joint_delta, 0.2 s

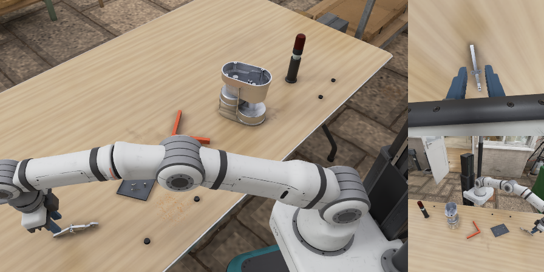R joints 13 65 37 -4 87 -10, 749 -181 827, -17 -4 -99, -5 -100 5, 28. Torso joints 380. Base. Camera 508 372 1679, -19 -65 -74, -96 27 1

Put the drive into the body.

R505514482514510461500 B500500500
